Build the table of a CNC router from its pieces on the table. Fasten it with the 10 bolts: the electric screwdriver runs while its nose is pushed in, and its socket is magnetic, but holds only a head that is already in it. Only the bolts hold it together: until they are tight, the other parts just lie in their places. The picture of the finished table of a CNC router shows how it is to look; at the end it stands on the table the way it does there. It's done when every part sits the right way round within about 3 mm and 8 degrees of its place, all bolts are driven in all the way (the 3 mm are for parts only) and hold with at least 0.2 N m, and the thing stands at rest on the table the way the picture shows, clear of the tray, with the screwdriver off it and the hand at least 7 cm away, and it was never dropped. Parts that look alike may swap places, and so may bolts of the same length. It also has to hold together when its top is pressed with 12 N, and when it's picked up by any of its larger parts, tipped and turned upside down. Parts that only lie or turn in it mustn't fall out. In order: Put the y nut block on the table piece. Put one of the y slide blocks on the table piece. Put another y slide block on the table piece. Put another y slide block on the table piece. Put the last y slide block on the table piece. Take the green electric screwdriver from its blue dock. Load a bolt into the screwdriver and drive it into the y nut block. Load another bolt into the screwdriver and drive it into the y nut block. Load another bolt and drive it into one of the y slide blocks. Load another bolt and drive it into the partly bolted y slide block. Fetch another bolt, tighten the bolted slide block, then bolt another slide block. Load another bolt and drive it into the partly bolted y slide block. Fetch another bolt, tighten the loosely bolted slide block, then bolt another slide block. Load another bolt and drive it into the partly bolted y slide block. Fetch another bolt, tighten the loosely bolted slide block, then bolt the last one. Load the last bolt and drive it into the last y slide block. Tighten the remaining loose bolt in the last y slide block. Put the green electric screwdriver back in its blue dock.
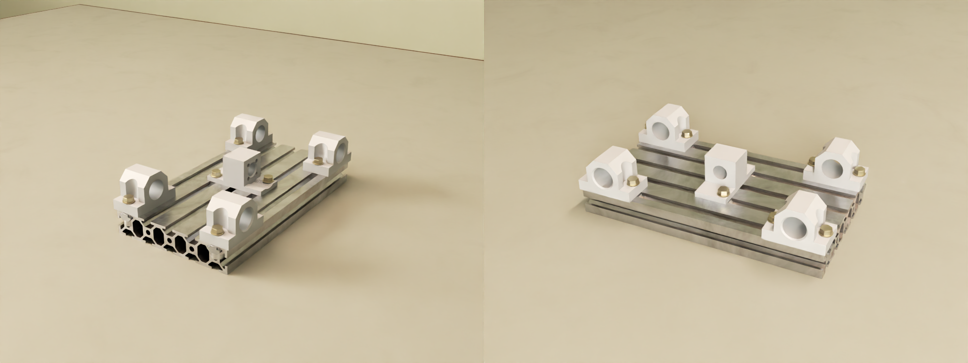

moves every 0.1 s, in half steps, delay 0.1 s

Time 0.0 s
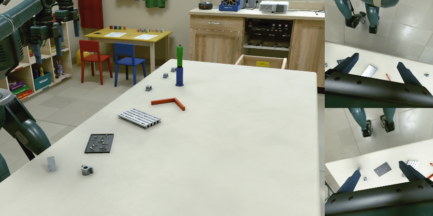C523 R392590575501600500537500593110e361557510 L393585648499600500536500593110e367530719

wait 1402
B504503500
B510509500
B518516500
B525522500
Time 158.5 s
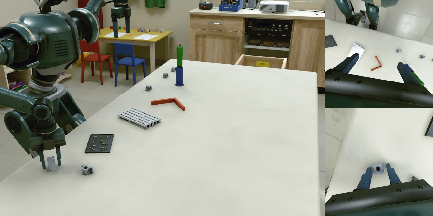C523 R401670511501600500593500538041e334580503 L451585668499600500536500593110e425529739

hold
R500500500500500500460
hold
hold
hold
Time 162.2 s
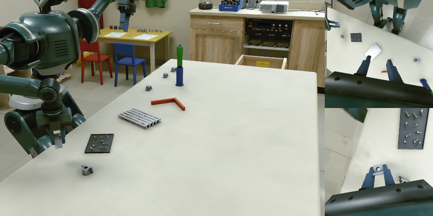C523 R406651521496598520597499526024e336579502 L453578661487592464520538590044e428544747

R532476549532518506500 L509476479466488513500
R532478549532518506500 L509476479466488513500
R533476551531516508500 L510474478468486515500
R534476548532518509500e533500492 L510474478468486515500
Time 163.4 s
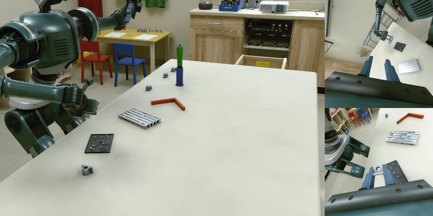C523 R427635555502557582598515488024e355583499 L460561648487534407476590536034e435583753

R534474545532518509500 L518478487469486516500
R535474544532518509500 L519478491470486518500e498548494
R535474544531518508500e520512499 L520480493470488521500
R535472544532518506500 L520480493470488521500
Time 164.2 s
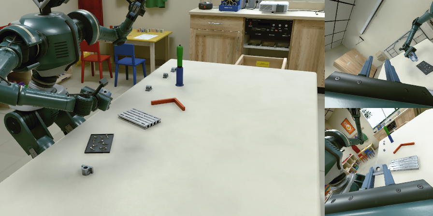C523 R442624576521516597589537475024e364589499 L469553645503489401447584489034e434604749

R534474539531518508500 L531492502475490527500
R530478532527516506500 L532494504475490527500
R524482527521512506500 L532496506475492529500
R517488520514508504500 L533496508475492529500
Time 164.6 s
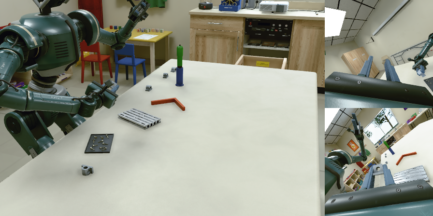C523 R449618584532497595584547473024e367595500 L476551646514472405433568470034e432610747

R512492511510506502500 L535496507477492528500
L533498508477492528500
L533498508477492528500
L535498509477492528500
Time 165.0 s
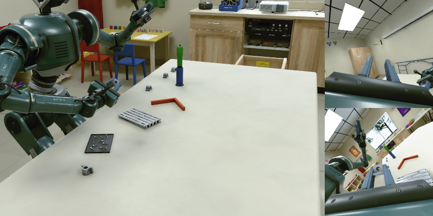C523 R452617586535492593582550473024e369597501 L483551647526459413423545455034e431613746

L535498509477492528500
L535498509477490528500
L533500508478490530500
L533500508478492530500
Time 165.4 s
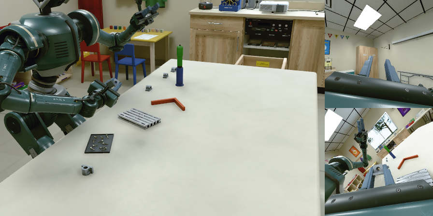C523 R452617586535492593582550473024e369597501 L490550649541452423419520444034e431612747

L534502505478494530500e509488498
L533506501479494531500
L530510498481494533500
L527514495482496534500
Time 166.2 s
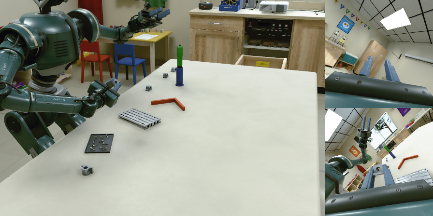C523 R451617586535492593582550473024e369597501 L503555648569460439428465441034e437602747

L515530474492504536500
L511534470493506538500
L506534468495508536500
L505536466496510535500
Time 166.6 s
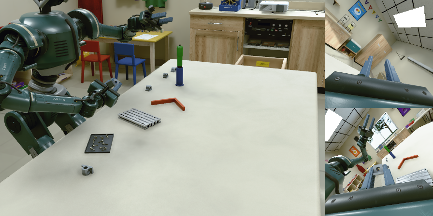C523 R451617586535492593582550473024e369597501 L505561643575474439437444446034e444599744

L505538466497510537500
L504538465497510537500
L504536465496510538500
L503536463496510538500
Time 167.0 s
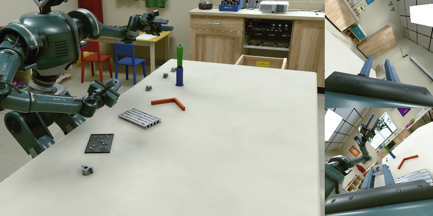C523 R451617586535492593582550473024e369597501 L506570634575495434453426452034e450600740

L503536463496510535500
L503536463496510535500
L501536465497510537500
L495536464500512537500
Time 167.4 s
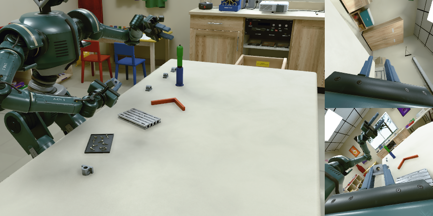C523 R451617586535492593582550473024e369597501 L507577626569513428472414458034e455601734

L491534463502514536500
L488532462503514534500
L485532465506514534500
L478530466508518533500
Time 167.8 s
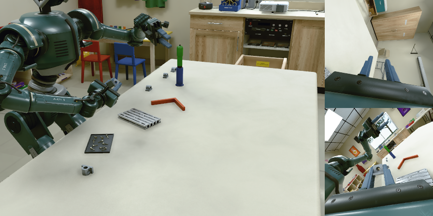C523 R451617586535492593582550473024e369597501 L505585618555530422492409459034e460601728

L473528466511520531500
L468524467512520529500
L464522468514520528500
L461520470515522527500
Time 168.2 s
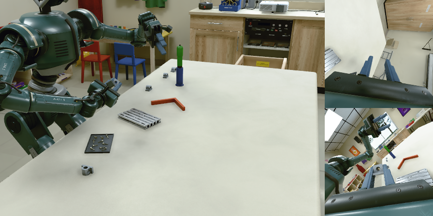C523 R451617586535492593582550473024e369597501 L499590611535547419506413452034e465600721

L459518472517524525500
L456516474518526524500
L455514476518526521500
L455514476520526520500
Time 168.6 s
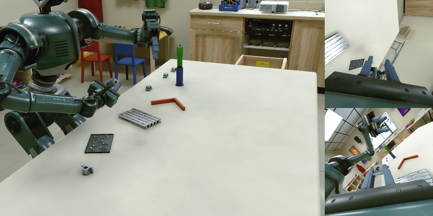C523 R451617586535492593582550473024e369597501 L490594605510561422512421440034e470598713

L455512476520526520500
L455512476518524521500
L455512478518524521500
L453512477518526521500
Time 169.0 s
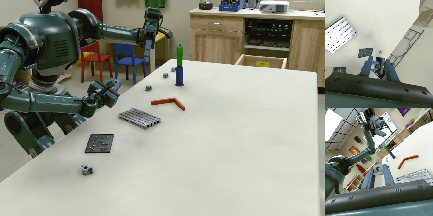C523 R451617586535492593582550473024e369597501 L480597600486571431510432427034e474596702

L453510477518526521500
L455510478518526521500
L461508483516522518500
L479504491
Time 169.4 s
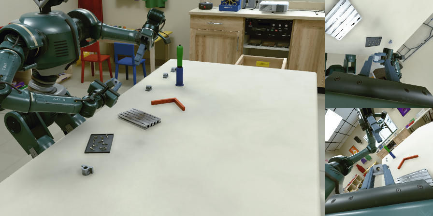C523 R451617586535492593582550473024e369597501 L470599595462575447505444417034e477595689

L495502497503502503500
hold
hold
L500500500
L492502497503504503500
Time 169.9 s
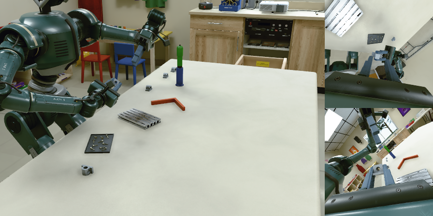C523 R451617586535492593582550473024e369597501 L469599594458576450504446416034e477595686

L473508487511514512500
L456518477514520517500
L451532474513518515500
L456538477508512509500
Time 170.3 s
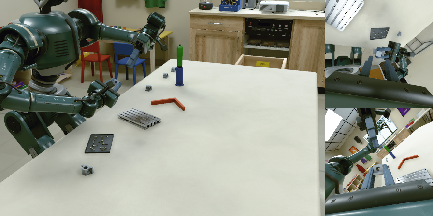C523 R451617586535492593582550473024e369597501 L462602591447575460500453412034e477595679

L469532482
L481520487501502502500
L490510495
hold
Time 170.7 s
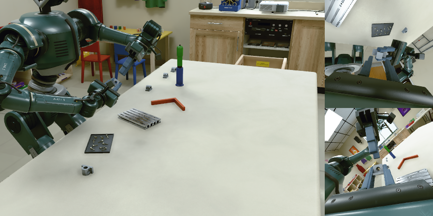C523 R451617586535492593582550473024e369597501 L456608587443574464498455411034e476598674

L501500502
hold
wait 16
L499502498
L492510494
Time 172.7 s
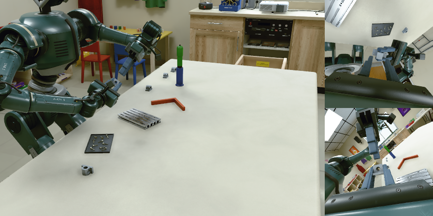C523 R451617586535492593582550473024e369597501 L456608587443574464498455411034e476599674

L484522488500498500500
L480528483
L480530483
L480526486
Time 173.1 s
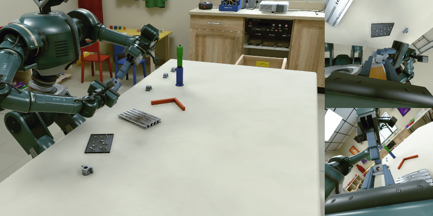C523 R451617586535492593582550473024e369597501 L454612585444574464498455411034e475601673

L485520489
L490512495
hold
L500500500
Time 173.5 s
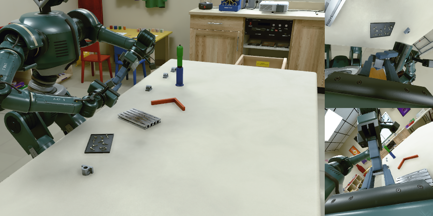C523 R451617586535492593582550473024e369597501 L450616583443574464498455411034e474604672

L502498499500500500465
hold
L500500500
hold
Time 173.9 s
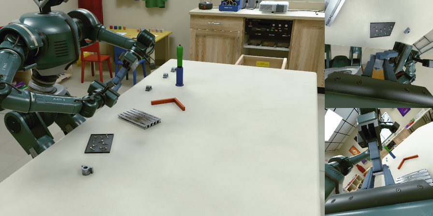C523 R451617586535492593582550473024e369597501 L450616582443574464498455411020e474603672

hold
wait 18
R500500500500500500515
R500500500500500500512
hold
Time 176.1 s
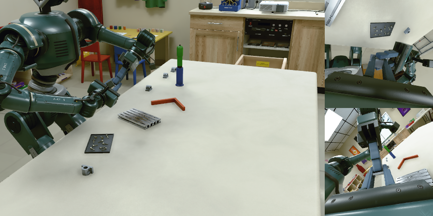C523 R451617586535492593582550473028e369597501 L450616583443574464498455411019e474604672

hold
hold
R494502484
R484504463
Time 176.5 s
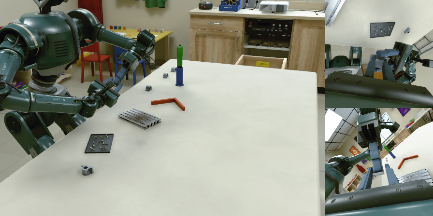C523 R451617586535492593582550473036e369597501 L450616583443574464498455411019e474604672

R476504442 L505508506500504494500
R471504427 L510518515502508487500
R467504417 L517530525505514482500
R465502411 L522540531507518478500
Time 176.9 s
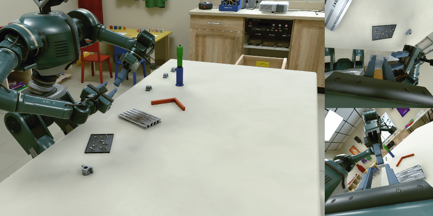C523 R446618572536492593582550473036e362594500 L452619585447578467492456410019e474603672

R466502415 L526548536508522472500
R468502424 L526548539506522471500
R475500444 L527548540509522471500
R483500462 L530548540509522471500
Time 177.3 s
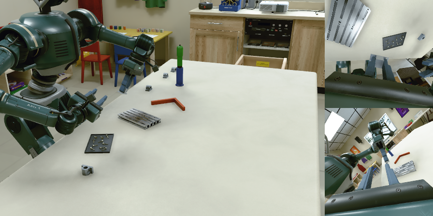C523 R439618555536492593582550473036e353590500 L457629593459589479470465411019e475602675

R493500480 L531548539509524471500
L530546538508522472500
R500500500 L529546536508522472500e504490520
L530546538509522471500
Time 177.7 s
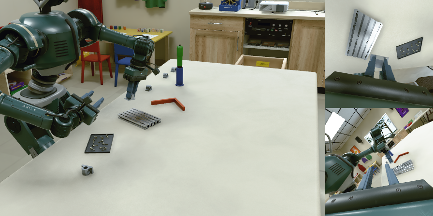C523 R438618551535492593582550473036e351589500 L463640601476597491449480416019e475602679

L530548538509522471500
L527552534508522472500
L520560525506516479500
L512566516502510487500
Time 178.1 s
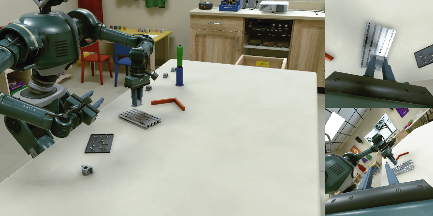C523 R438618551535492593582550473036e351589500 L469651609496600499434497425019e476601683

L507556508500504494500
L503540503500502497500
L500522500
hold
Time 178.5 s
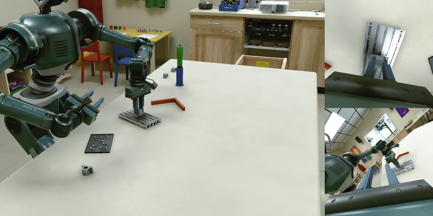C523 R438618551535492593582550473036e351589500 L471661611500600500431500427019e474605685

hold
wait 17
L498504501
L500508503
L500508503
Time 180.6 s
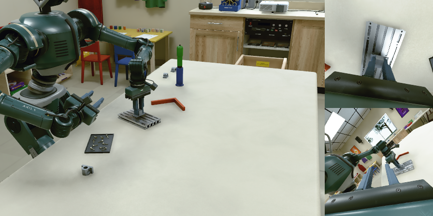C523 R438618551535492593582550473036e351589500 L470662611500600500431500427019e474606685

L500506500
L500506500
L500506500
hold
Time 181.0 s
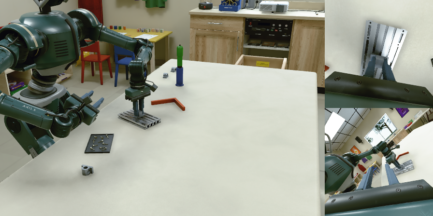C523 R438618551535492593582550473036e351589500 L470664611500600500431500427019e474606685

hold
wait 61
R500502497500500500507 L500502500500500500514
R497510484493500498500
R494524466486498496500 L500500500
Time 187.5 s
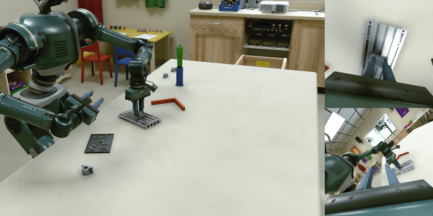C523 R438618551535492593582550473038e351589500 L470664611500600500431500428024e474606685

R487538442478496493500e507494499 L500480500
R484552427472496490500 L500458500
R482558415468496488500 L498438501
R482562412467496489500 L499430508
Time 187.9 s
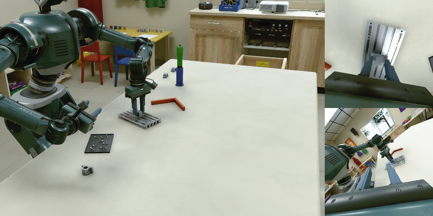C523 R435626539533504594585541468043e352589500 L470660611500600500431500427033e474604685

R482560412467494489500 L503438534
R481560411467494489500 L507454563
R482560412467496489500 L508468588
R483562414465496488500 L509476601
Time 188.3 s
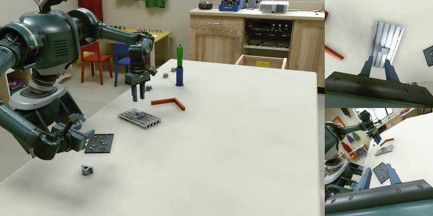C523 R432639519531524592589525463043e356591500 L471647618501600500431500428033e476598692

R485564412465494488500e538512501 L507482605
R486566414467496489500 L507482605
R492566436471496491500 L508480607
R497566466478496493500 L508480607e449464603
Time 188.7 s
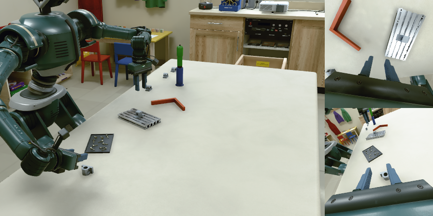C523 R428653500532543585592507462043e364595500 L472642640501600500431500427033e470595715

R503554492486498496500 L508484607
R508536506 L510482606
R507518508 L510480606
L511480601
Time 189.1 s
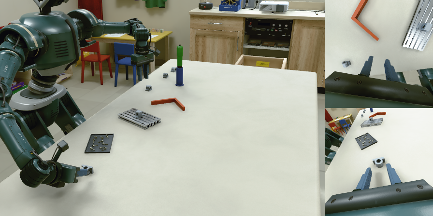C523 R429665496532551580593500463043e369599502 L474638663500600500431500428033e457588736

L509484593
L507486581
R500500500 L506490559
L504492539
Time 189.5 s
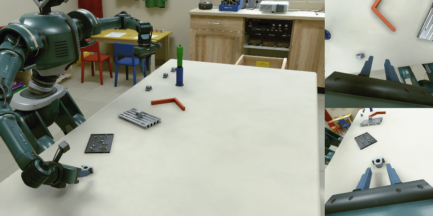C523 R429665497532551580593500463043e369599502 L475634682500600500431500428033e441581750

L503496521
hold
hold
hold
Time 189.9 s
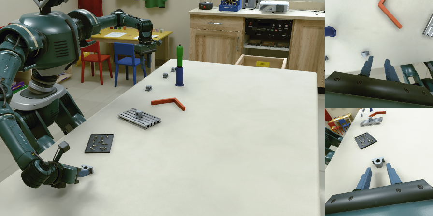C523 R429665497532551580593500463043e369599502 L476633689500600500431500428033e436579752

hold
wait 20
R500502503
R505506512
R509512519
